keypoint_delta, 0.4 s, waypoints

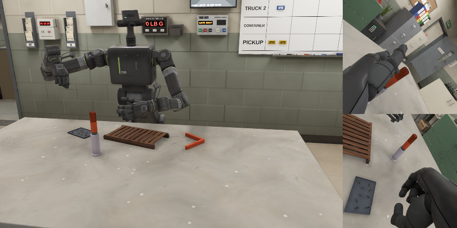R -583 364 1577, 0 100 0, 58 0 -81, 4, tips 17 33 106, 18 61 108, 6 43 74, -10 40 66, -21 39 60. L -256 401 1358, -99 0 15, 15 0 99, 0, tips 65 -95 80, 23 -80 105, 5 -84 111, -13 -78 106, -32 -69 91. Base. Camera 618, 0 31 95, 100 1 0

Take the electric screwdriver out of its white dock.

R500500500497500504502500497t500500500i500500500m500500500r500500500l500500500 L492517420497502490499502490t500500500i500500500m500500500r500501500l500500500 B500500500
